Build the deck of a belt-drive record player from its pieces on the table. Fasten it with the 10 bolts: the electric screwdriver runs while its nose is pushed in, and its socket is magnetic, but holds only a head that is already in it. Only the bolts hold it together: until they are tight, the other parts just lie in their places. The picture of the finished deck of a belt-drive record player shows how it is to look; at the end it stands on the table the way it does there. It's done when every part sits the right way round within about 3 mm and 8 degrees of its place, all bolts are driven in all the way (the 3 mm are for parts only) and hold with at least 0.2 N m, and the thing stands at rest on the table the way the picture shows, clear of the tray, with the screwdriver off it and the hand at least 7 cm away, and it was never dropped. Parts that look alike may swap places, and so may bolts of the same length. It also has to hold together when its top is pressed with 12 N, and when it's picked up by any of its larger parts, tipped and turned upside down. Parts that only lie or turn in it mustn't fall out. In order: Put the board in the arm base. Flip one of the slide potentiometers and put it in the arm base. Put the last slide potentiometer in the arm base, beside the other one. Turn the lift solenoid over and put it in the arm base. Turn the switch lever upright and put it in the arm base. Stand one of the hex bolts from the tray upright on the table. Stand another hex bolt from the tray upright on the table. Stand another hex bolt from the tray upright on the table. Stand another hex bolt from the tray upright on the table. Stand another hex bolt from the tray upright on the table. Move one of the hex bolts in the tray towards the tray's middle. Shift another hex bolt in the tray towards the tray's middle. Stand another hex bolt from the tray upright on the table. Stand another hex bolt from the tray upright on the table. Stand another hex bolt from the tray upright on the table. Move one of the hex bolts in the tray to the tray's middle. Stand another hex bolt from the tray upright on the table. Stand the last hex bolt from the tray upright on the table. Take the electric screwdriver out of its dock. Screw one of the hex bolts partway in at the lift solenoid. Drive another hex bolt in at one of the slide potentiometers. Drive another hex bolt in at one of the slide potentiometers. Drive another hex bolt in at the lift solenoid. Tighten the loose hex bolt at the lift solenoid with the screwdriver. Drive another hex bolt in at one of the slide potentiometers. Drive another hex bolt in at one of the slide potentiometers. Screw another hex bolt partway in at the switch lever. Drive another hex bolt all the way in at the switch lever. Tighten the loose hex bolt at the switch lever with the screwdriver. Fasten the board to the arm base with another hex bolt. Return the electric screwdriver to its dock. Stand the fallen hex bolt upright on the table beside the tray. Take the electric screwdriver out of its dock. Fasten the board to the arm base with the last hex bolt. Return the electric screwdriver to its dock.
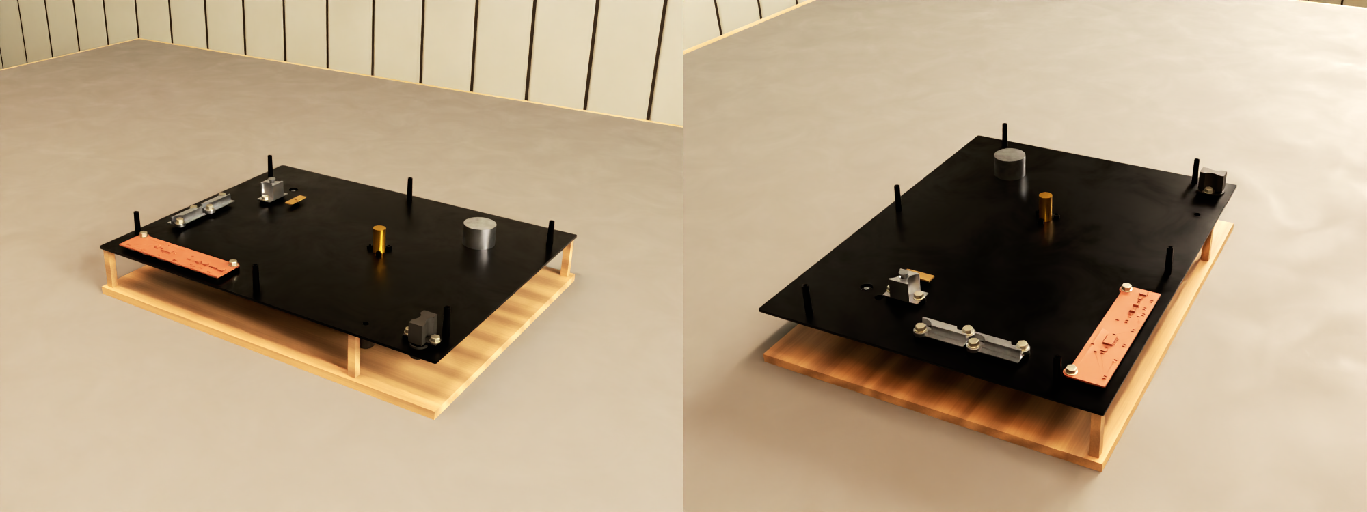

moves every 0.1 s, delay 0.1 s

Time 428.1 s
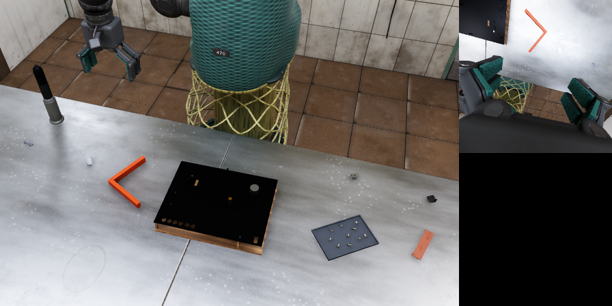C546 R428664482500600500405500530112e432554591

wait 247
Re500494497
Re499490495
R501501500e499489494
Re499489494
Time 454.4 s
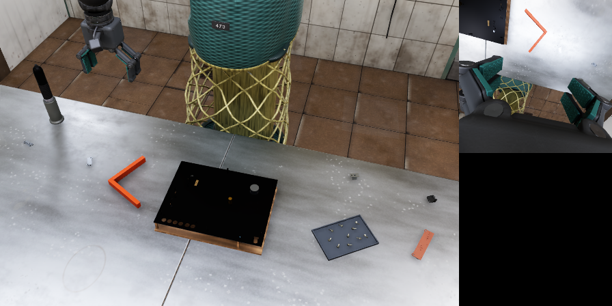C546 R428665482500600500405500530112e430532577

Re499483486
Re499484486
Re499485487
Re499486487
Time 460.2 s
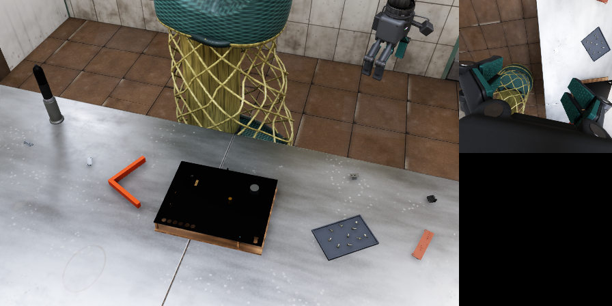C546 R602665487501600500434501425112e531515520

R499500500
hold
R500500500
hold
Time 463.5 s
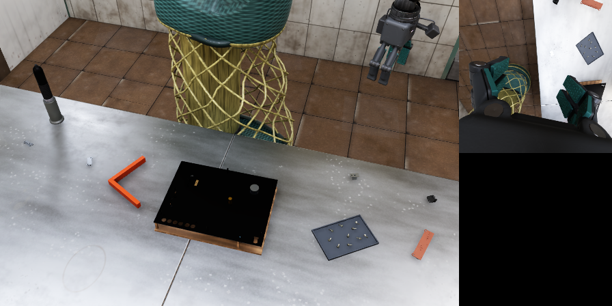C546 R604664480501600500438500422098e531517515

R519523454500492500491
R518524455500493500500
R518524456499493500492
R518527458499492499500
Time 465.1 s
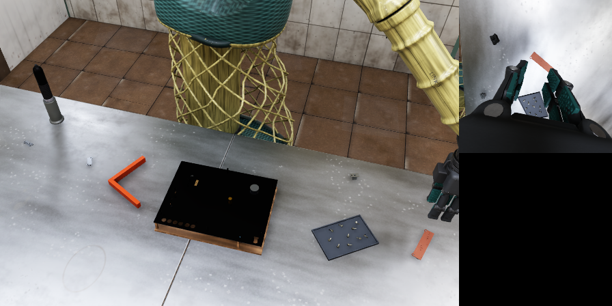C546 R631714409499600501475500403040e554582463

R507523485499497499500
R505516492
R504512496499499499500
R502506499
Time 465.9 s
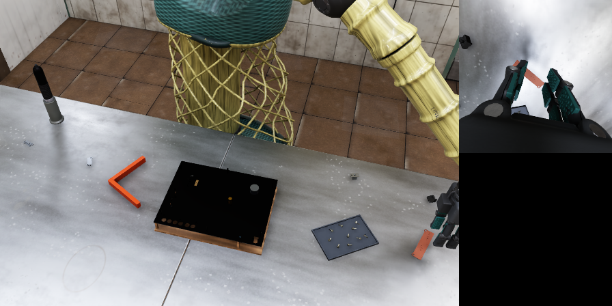C546 R635727400500600500481500402040e558598460

hold
R500499501
hold
hold
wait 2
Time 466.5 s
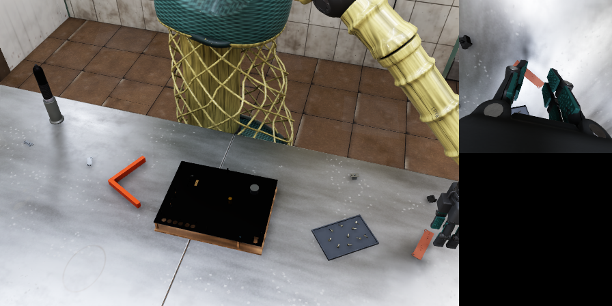C546 R635727400500600500481500402040e558597460

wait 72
R500500500500499500500
R499501501500496500500
R498501501500492500503
R497502501500487500500
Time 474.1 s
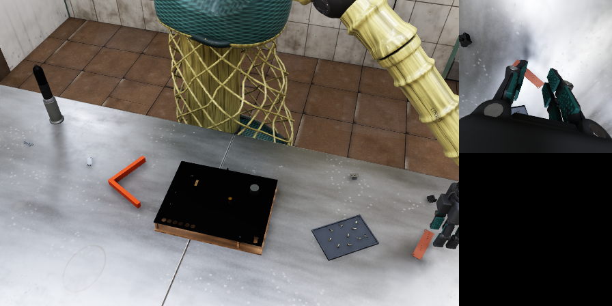C546 R635727400500600500485500401040e557598459

R497503502500483500495
R496504502500482500500
R496505501500482500496
R496505501500481500500
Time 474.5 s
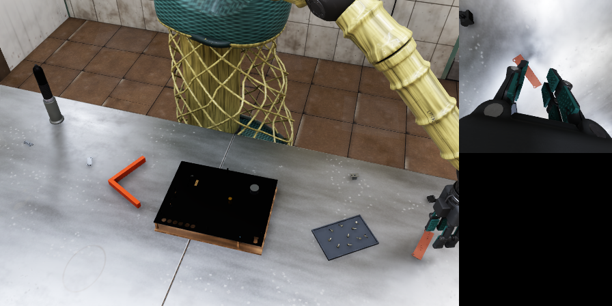C546 R633728401500600500509500400036e555598458

R496504502500481500500
R496504502500482500500e490505493
R496504502500482500500
R496505502500482500500
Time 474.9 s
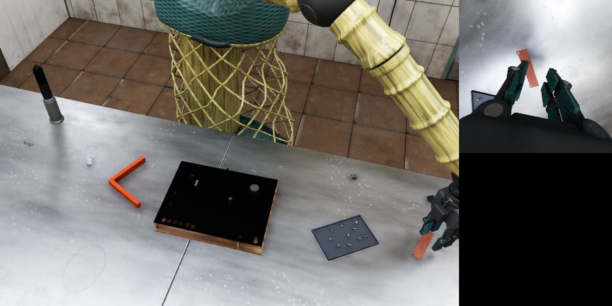C546 R631731402500600500536500407036e552600455

R496505502500482500503
R496505502500481500500
R495504501500481500497
R495503501500482500500
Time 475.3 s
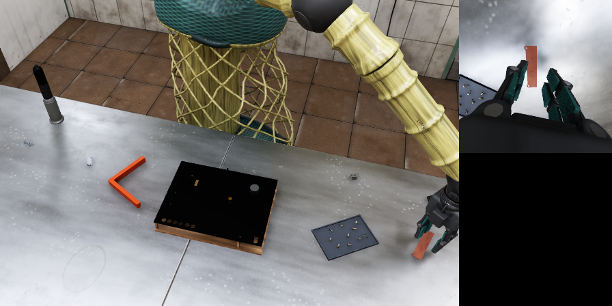C546 R629733402500600500561500420039e548602453

R496503501500484500500
R497502501500488500500
R498502502500491500500
R499501502500493500500
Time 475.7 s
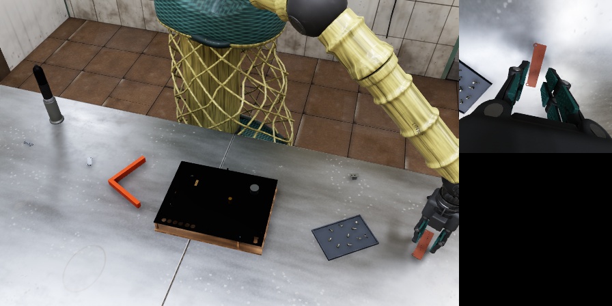C546 R628734402500600500576500435034e546603451

R500500501500495500500
R500500501
hold
hold
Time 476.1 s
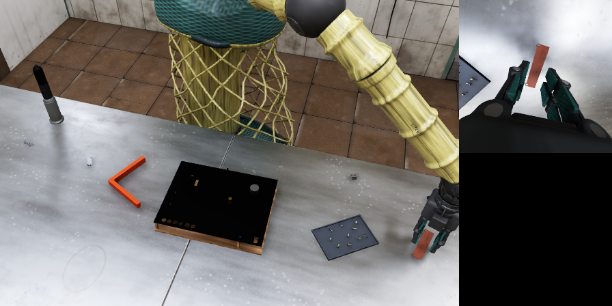C546 R628735403500600500580500440034e545603451

R500499500
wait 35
R500500501
R500502500
R499504500
R499505500
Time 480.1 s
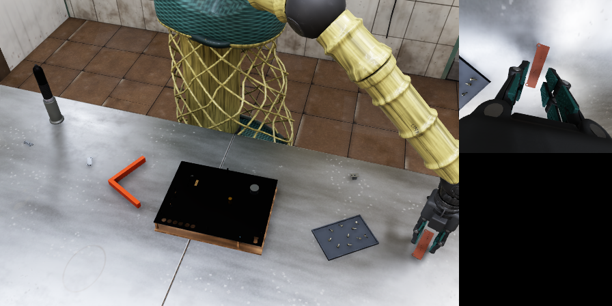C546 R627735402500600500580500440034e545604451

R499505499
R499505499
R500504500
R500504500
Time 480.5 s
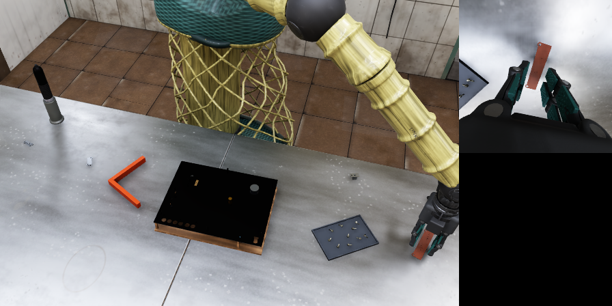C546 R627738402500600500580500440034e545605450

R500504500
R499504499
R499503499
R499503500
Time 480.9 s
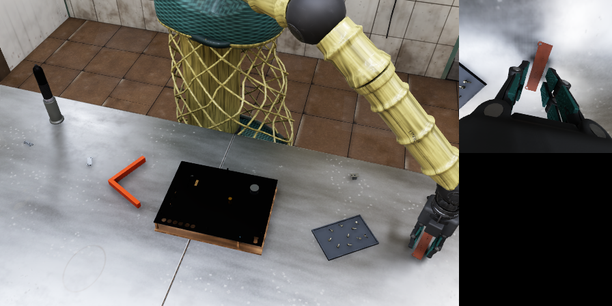C546 R627740402500600500580500440034e546607450

R500504500
R500504500
R501504501
hold
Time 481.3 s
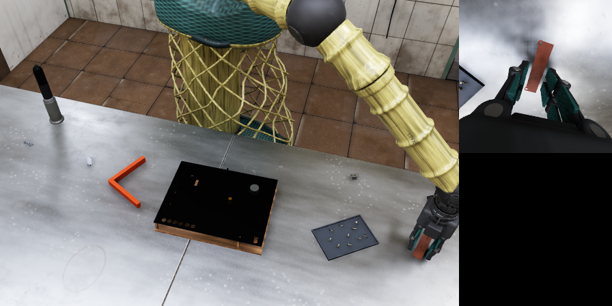C546 R627741401500600500580500440034e546608450

R500502501
R499502500
R499503500
R500502500
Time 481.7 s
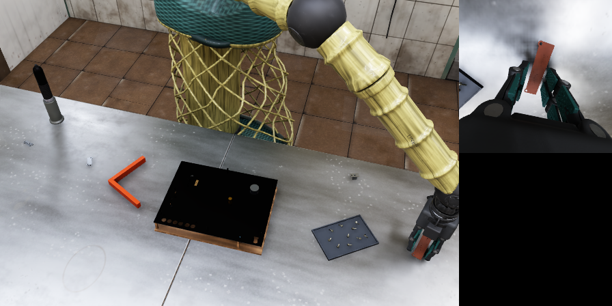C546 R627742402500600500580500440034e546609450

R500500500
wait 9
R500498500
R500497500500499501466
hold
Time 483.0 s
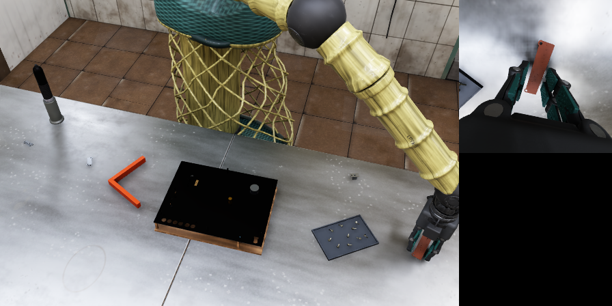C546 R627742401500600500580500440034e546609450

R501499501
hold
hold
hold
hold
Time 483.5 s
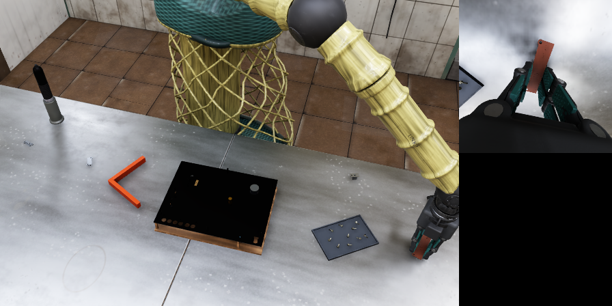C546 R627742401499600500580501440022e547609450

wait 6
R500496501
R501489501
R501485501
R500487501
R500492501
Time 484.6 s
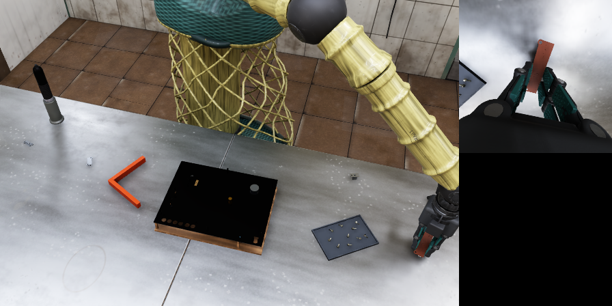C546 R627738402499600500580501440022e546606451

R500496500
hold
hold
hold
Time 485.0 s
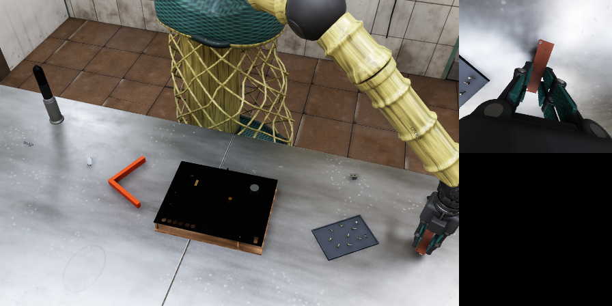C546 R627736402499600500580501440022e546605451

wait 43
R500495500
R500482499
R499474499
R499481500
R500494501500500500500
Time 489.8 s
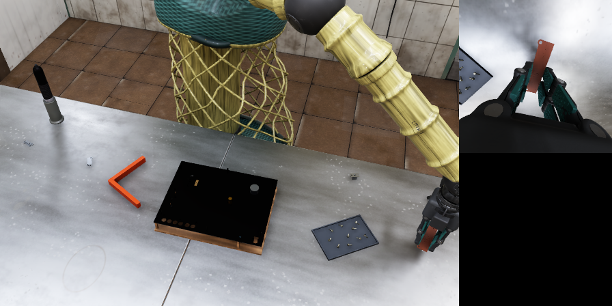C546 R627730401500600500580500440022e544601451

hold
hold
hold
hold
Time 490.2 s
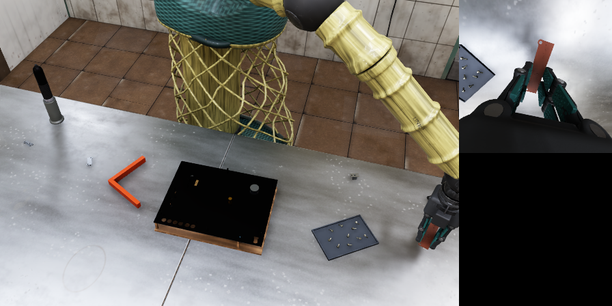C546 R627729401499600500580501440022e544600451

hold
hold
R496499499 B500500494
R488499494500502500500 B500500483
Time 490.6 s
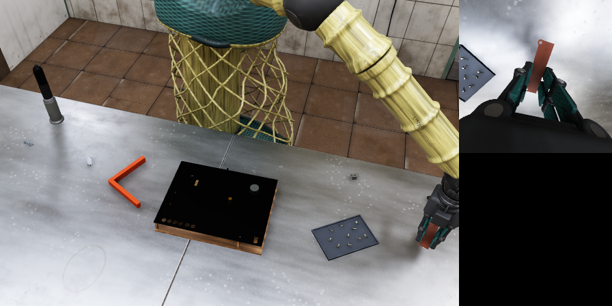C546 R627729401500600500580500440022e544600451

R474499487500504499500 B500500471
R463499483500504499500 B500500460
R459499483500505500500 B500500449
R460499486500505500500 B500500440
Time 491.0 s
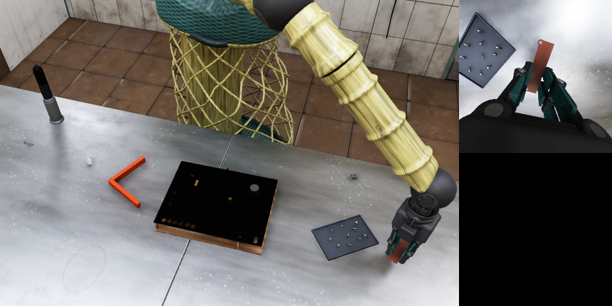C546 R599729389500600500572500431022e524597447

R463499490500505500500 B500500432
R467499494500504500500e475497497 B500500427
R472499496500503500500 B500500423
R480499499500502500500 B500500421
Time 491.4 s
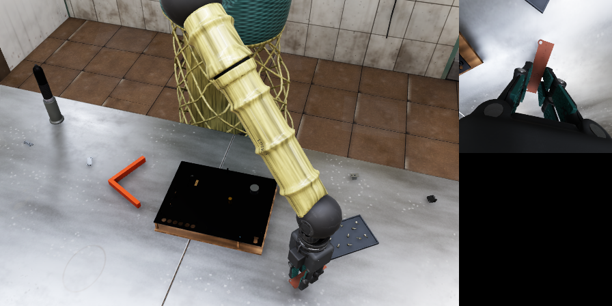C546 R537729374500600500552500414022e479595448

R487498500 B500500422
R496499501500501501500 B500500424
R505499500500500501500 B500500429
R512499499500499501500 B500500435
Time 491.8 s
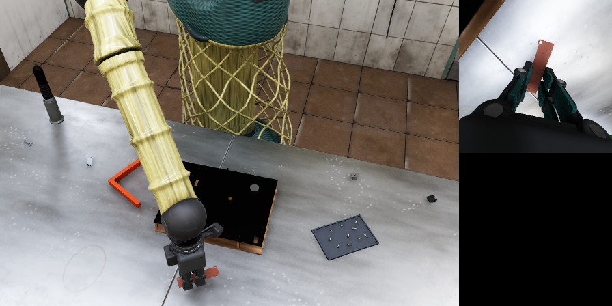C546 R474729375500600500528500404022e437595461

R520499497500498500500 B500500443
R527499495500497500500 B500500453
R534499492500496501500 B500500464
R539499490500495501500 B500500475
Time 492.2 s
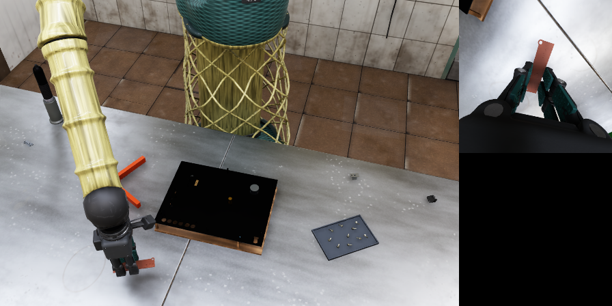C546 R440729383500600500514500401022e415596474

R543500488500495500500 B500500487
R544500488500495500500
R539500490499495501500
R528499493499496500500
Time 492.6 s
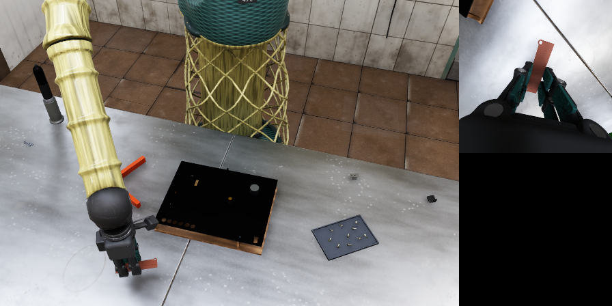C546 R446729382500600501517501401022e420598474

R515499497
R505499499
R502499499
hold
